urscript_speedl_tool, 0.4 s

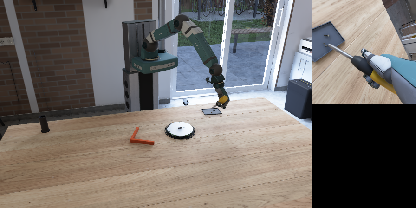R 357 713 1344, -39 86 -34, 91 41 1, 0, tips 64 96 79, 21 37 79, 5 34 75. Base. Camera 803, 0 45 90, 100 1 0

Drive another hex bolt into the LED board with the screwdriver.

speedl(in_tool([0.002, 0.000, 0.073, 0.34, 0.57, 0.00]), a=5)
rq_move(255)
set_thumb([0.000, 0.000, 0.000])
set_index([0.000, 0.000, 0.000])
set_middle([0.000, 0.000, 0.000])
set_base([0.000, 0.000, 0.000])
